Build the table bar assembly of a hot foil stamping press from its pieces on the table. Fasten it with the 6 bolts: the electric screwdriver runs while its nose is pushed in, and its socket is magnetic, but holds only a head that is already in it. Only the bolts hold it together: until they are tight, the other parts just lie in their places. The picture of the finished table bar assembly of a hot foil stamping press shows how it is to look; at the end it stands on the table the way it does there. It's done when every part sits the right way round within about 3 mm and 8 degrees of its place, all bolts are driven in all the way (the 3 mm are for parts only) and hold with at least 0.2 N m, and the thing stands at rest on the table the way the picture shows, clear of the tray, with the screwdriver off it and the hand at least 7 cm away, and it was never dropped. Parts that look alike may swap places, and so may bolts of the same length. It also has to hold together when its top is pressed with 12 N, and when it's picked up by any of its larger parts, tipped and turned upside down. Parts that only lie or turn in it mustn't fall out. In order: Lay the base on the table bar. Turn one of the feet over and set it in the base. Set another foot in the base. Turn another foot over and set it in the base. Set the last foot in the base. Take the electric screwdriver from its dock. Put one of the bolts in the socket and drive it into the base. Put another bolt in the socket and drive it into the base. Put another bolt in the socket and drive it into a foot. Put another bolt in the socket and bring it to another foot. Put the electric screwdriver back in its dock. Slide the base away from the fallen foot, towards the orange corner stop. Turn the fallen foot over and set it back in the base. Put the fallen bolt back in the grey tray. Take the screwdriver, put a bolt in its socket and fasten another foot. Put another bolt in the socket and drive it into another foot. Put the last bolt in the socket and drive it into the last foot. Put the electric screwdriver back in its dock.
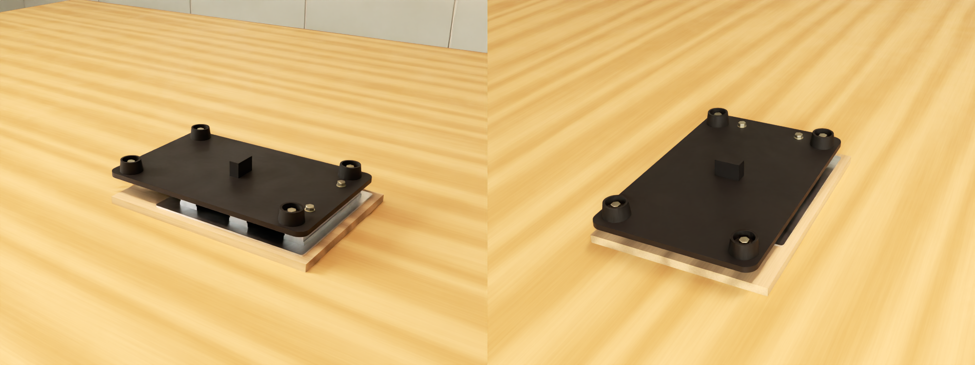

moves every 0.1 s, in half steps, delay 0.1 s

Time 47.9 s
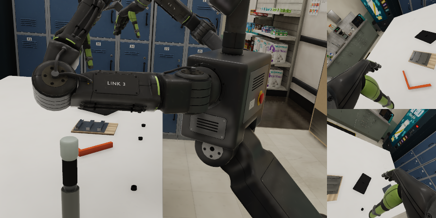C518 R464532598501600500414501551096t515488623i521606624m504606625r487607622l472604602e546525605 L438545489500600499586500449096t515512623i521394624m504394625r487393622l472396602e446545420

R502498500 L502498500
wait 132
R504494499 L502494500
R504482499e500484500 L502482500e500484500
R502464500e500466500 L504464499e500466500
R502454498e500456500 L504454499e500456498
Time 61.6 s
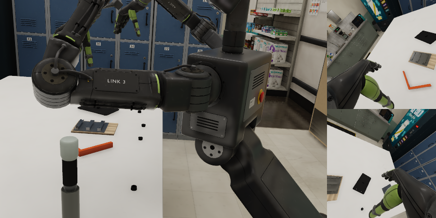C518 R464528598500600500414501551096t515488623i521606624m504606625r487607622l472604602e546521605 L439541489500600499586500449096t515512623i521394624m504394625r487393622l472396602e446541420

R502454498e498456500 L502454500e500456498
R502462500e500462500 L502460500
R502476500 L502474500
hold
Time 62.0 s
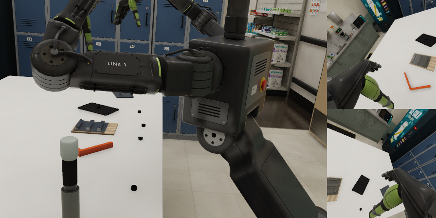C518 R464520598500600500414501551096t515488623i521606624m504606625r487607622l472604602e546513605 L439533489500600499586500449096t515512623i521394624m504394625r487393622l472396602e446533420

hold
hold
hold
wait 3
B500496504
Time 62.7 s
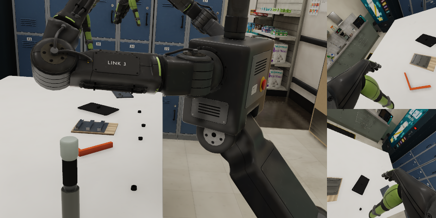C518 R464520598501600500414501551096t515488623i521606624m504606625r487607622l472604602e546514605 L439533489500600499586500449096t515512623i521394624m504394625r487393622l472396602e446533420

B501488512
R505498503 L504498501 B502479521
B502471529
B503463536
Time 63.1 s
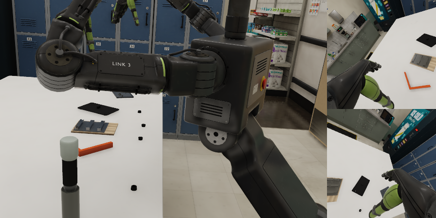C518 R462520598501600500412500548096t515488623i521606624m504606625r487607622l472604602e544514609 L440533488500600500588500452096t515512623i521394624m504394625r487393622l472396602e451533421

B504456543
B505450549
B505445554
B506441558
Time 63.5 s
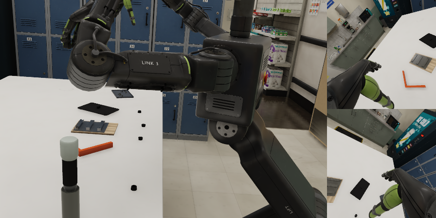C518 R457520602501600500407501536096t515488623i521606624m504606625r487607622l472604602e536514623 L449533491500600499593500464096t515512623i521394624m504394625r487393622l472396602e467533425

B507438562
B507436564
B507435565
B507435564
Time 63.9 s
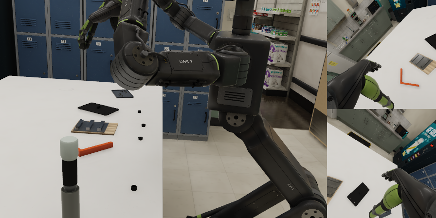C518 R447520606501600500402501518096t515488623i521606624m504606625r487607622l472604602e521514642 L460533496500600499598500482096t515512623i521394624m504394625r487393622l472396602e491533434

B507436563
B507439561
B506443557
B505448552
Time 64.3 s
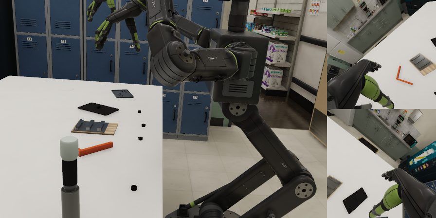C518 R436520609501600500400501499096t515488623i521606624m504606625r487607622l472604602e502513657 L470533503500600499600500501096t515512623i521394624m504394625r487393622l472396602e513533448

B504453547
B504459540
B503467532
B502475525
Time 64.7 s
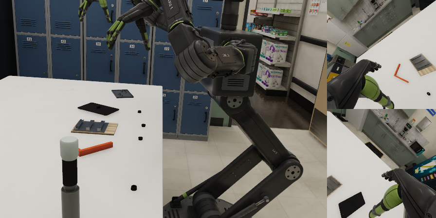C518 R427520610501600500401501483096t515488623i521606624m504606625r487607622l472604602e483513668 L478533510500600499599500517096t515512623i521394624m504394625r487393622l472396602e529533463

B501483517
B500491509
hold
hold
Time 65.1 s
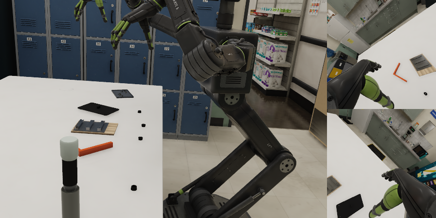C518 R424520609501600500402501479096t515488623i521606624m504606625r487607622l472604602e479513670 L479533512501600499598500521096t515512623i521394624m504394625r487393622l472396602e532533466

hold
hold
hold
hold
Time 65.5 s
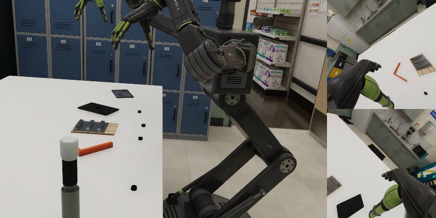C518 R425520608501600500402501479096t515488623i521606624m504606625r487607622l472604602e479513670 L480533511501600500598500521096t515512623i521394624m504394625r487393622l472396602e532533466

hold
hold
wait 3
R502498500498500500500
R499498496496500501500
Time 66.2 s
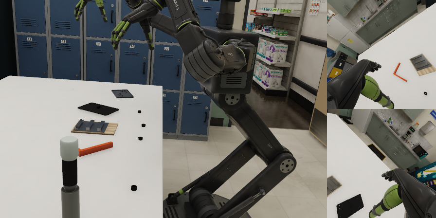C518 R425520609501600500402501479096t515488623i521606624m504606625r487607622l472604602e479514670 L480533512501600500598500521096t515512623i521394624m504394625r487393622l472396602e532533466

R498500488492502501500
R495500480486502502500
R494500475480502503500
R494500471476502501500e499510506
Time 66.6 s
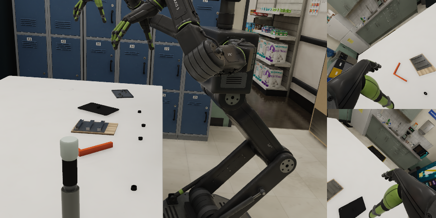C518 R424520606500600494402499480096t515488623i521606624m504606625r487607622l472604602e479515670 L480533512501600500598500521096t515512623i521394624m504394625r487393622l472396602e532533466

R493500465470504502500
R492498459466504501500
R493496454462504499500e497518505
R495492448455504498500
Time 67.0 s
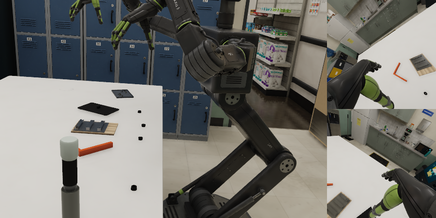C518 R421520597498596473402493483096t515488623i521606624m504606625r487607622l472604602e478518670 L480533512501600500598500521096t515512623i521394624m504394625r487393622l472396602e532533466

R495486448449506495500e497522507
R497482448446506492500
R501474449442504490500e497528507
R505468451437502487500e499528510
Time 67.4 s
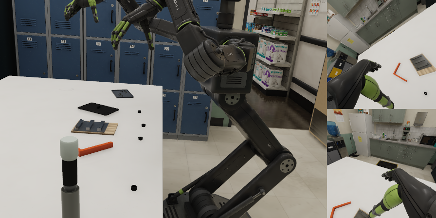C518 R420517584499580440401492490096t515488623i521606624m504606625r487607622l472604602e477523672 L480533512501600500598500521096t515512623i521394624m504394625r487393622l472396602e532533466

R506462457433502483500
R509456462428502478500e499534508
R510450472426500474500e502532512
R512444484423496471500e501534510
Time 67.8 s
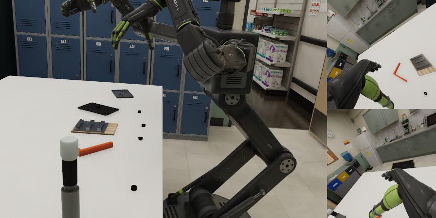C518 R421508572505541409400501494096t515488623i521606624m504606625r487607622l472604602e477529673 L479533512500600500598500521096t515512623i521394624m504394625r487393622l472396602e532533467

R513442494421492469500e501536510
R510448501420488463500e499538504
R505456503419484453500e497538496
R492476503419480445500e494542487
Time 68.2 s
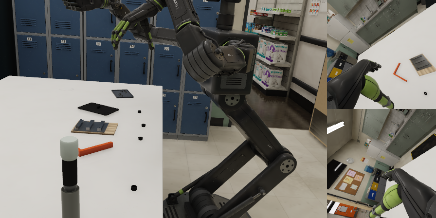C518 R423492570513472405404522480096t515488623i521606624m504606625r487607622l472604602e477539675 L480532512501600500598500521096t515512623i521394624m504394625r487393622l472396602e532533466

R483488508416476437500e493542481
R483486521408468424500
R495472533407458412500
R503476534410448406500e502510500
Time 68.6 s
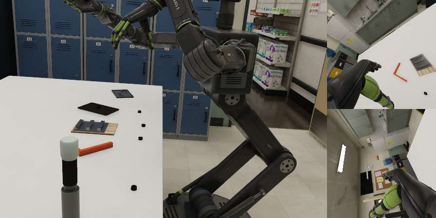C518 R419487573503421439425539446096t515488623i521606624m504606625r487607622l472604602e477545672 L479533512500600500598500521096t515512623i521394624m504394625r487393622l472396602e532533466

R505482532414444405500e500504502
R500500526416442407500e500510500
R493518521420444406500e502510500
R492528515422446406500e502506500
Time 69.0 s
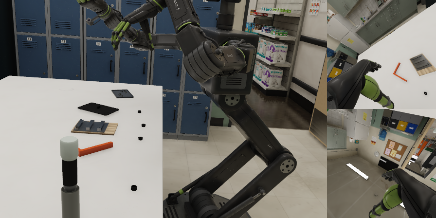C518 R417484582452413491482520404096t515488623i521606624m504606625r487607622l472604602e477547673 L480533512501600500598500521096t515512623i521394624m504394625r487393622l472396602e532534467

R495546507424450408500e502508500
R500560498426454408500e500510500
R507560493428460409500e500506500
R510572488435466410500e500506500
